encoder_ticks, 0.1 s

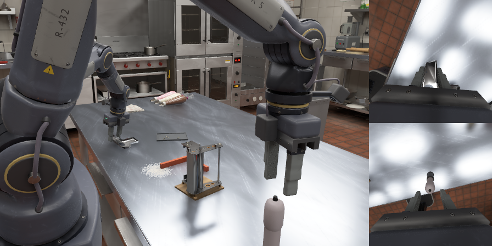R joints 0 17 -14 100 -17 59 5, 431 -330 277, 0 0 -100, -17 -98 0, 50. L joints 40 65 -32 47 6 53 60, 401 692 29, -13 15 -98, 93 37 -7, 32. Torso joints 565. Base. Camera 69 -699 529, 42 86 -30, 90 -45 0
2045,2246,1885,3187,1852,2723,2109,50,2500,2789,1682,2587,2114,2649,2734,32,565,0,0,2048

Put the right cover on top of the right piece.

2045,2246,1885,3188,1852,2723,2109,50,2498,2785,1682,2591,2114,2649,2733,23,565,0,0,2048
